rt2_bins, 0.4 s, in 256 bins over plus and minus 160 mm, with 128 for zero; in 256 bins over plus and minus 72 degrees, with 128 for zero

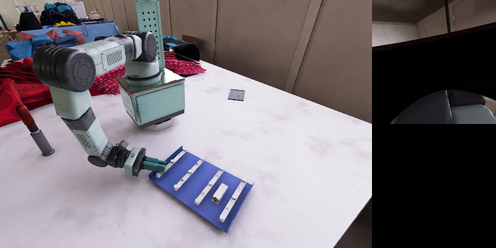R 341 -141 49, 65 74 -17, -75 66 0, 6. Camera 772 -308 553, -69 44 -58, 56 83 -3

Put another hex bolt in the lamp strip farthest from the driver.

0 127 128 127 128 128 128 245
